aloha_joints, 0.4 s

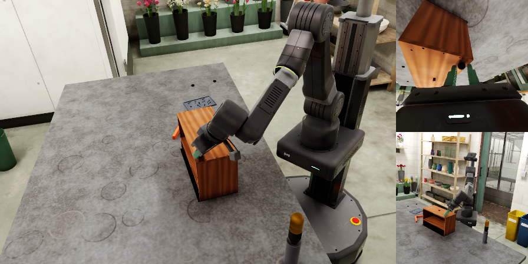R joints -3 36 79 -35 72 -72, 596 -145 202, 0 -55 -83, 100 -2 1, 24. Torso joints 355. Base. Camera 1143 447 867, -55 -60 -59, -69 72 -8
[-0.055, 0.633, 1.373, -0.617, 1.252, -1.252, 0.22, 0.355, 0.000, 0.000, 0.000]

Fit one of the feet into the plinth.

[0.050, 0.613, 1.271, -0.288, 1.263, -1.503, 0.22, 0.355, 0.000, 0.000, 0.000]
